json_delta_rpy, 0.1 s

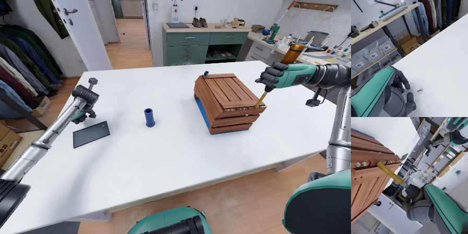R 496 -433 1045, 95 27 -13, -29 95 -14, 0, tips 34 64 102, 20 39 66, 5 37 66, -10 34 62, -22 32 59. L 650 297 781, 22 -4 -97, -18 -98 0, 1, tips 18 -35 106, 18 -59 108, 7 -44 74, -10 -40 66, -21 -39 59. Base. Head -14 37. Camera 161 -20 1244, 65 -19 -74, -23 -97 4

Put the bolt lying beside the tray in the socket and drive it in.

{"right": {"position": {"x": -0.6, "y": 0.4, "z": -1.7}}, "left": {"position": {"x": 2.0, "y": -0.5, "z": -2.0}, "rotation": {"roll": 0.0, "pitch": 0.0, "yaw": -0.5}}}
